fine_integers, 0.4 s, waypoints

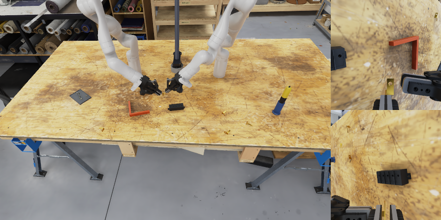R 429 -102 137, 0 74 -67, 0 -67 -74, 10. L 409 -36 140, 1 -67 -74, 14 -73 67, 0. Camera 1360 71 965, -68 -10 -73, -8 99 -5
42874,-10227,13661,-23064,75,-29,1000,40858,-3607,13982,23971,1725,-567,0

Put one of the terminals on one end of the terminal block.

46155,-16060,15418,-24303,372,182,2200,41349,-3331,13639,25366,1862,-598,0
